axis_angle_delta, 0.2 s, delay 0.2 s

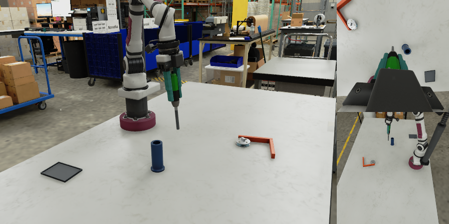R 333 -221 249, 9 6 -99, -26 -96 -8, 27. Camera 748 -943 504, -49 80 -35, 86 51 -3

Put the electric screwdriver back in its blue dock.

position: -3.6 -6.1 -0.2; rotation: -0.58 0.46 -0.68 6.2; gripper: 0.0
